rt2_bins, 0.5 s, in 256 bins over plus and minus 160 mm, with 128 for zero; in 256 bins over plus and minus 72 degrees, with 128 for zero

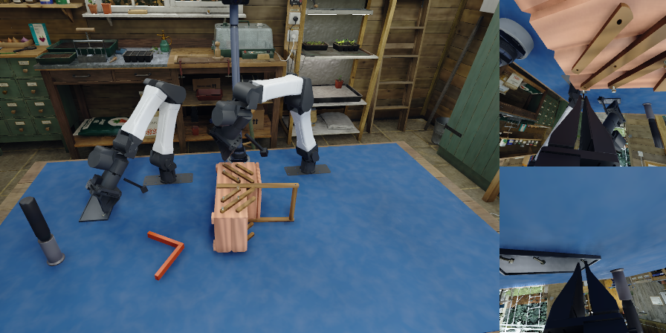R 249 -498 20, 36 -53 -76, 83 56 0, 9. L 221 -71 189, -31 -47 -83, 85 -53 -2, 6. Camera 1113 -134 744, -82 14 -55, 15 99 2

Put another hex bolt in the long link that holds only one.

0 129 126 125 128 128 128 225 127 129 123 128 128 128 255
